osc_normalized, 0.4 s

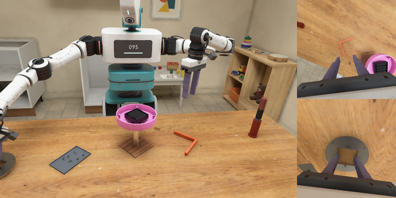R 529 -616 22, -11 -29 -95, 94 -33 -1, 58. L 441 224 269, 0 -3 -100, 58 -81 3, 53. Base. Camera 1258 -123 655, -88 17 -44, 17 98 4

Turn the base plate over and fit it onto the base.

[-0.025, 0.120, 0.353, 0.084, 0.001, -0.005, -0.19, -0.044, -0.172, 0.042, -0.314, -0.008, -0.027, 0.35, 0.000, 0.000, 0.000]
